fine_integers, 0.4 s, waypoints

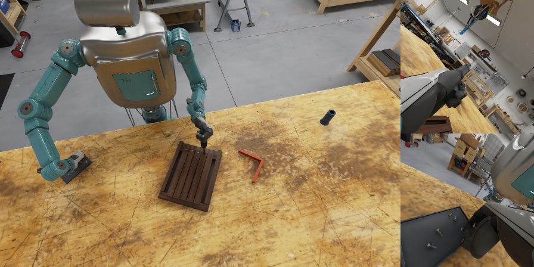R 448 -332 15, -4 -14 -99, -94 33 -1, 0, tips 17 39 106, 19 52 108, 7 44 68. L 540 250 236, 82 -57 8, -56 -82 -7, 0, tips 65 -95 80, 22 -33 68, 5 -29 64. Base. Camera 965 223 961, -54 6 -84, 14 99 -3
44758,-33225,1534,17455,-24695,1329,0,1738,3896,10614,1908,5174,10792,673,4398,6767,53953,24967,23551,17914,-6298,19905,0,6460,-9548,7990,2188,-3259,6778,533,-2867,6446,0,0,0

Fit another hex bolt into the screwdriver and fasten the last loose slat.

44792,-33223,1553,17440,-24676,1315,0,1747,4051,10576,1915,5037,10677,672,4400,6854,54052,25060,23362,17807,-6177,19927,0,6455,-9613,8010,2227,-3575,6226,533,-3431,5752,-1,0,0
